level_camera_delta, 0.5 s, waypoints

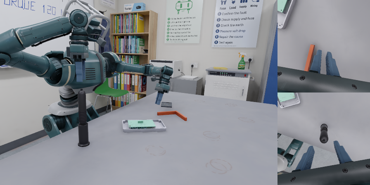R -218 101 701, 0 100 1, 12 1 -99, 52. L 129 311 1129, -26 94 -21, -30 12 95, 13. Base. Camera 379, 1 22 98, 100 -2 0

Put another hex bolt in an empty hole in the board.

R500500500500500500500 L578512648524515456500 B500500500
